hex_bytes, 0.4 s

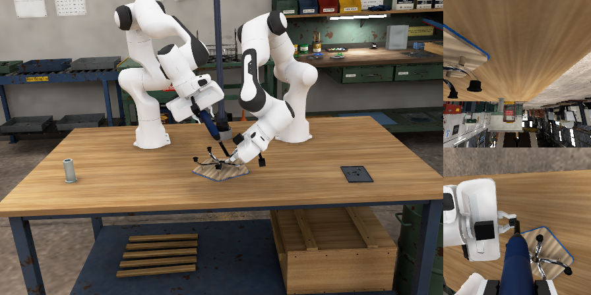R -77 445 1490, 44 90 1, -90 44 -1, 31. L 19 609 1494, -76 65 -1, 1 0 -100, 2. Camera 1493, -1 36 93, 100 4 0

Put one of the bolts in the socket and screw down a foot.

7F77FE7A3800800800FF9800800800800800800FFF
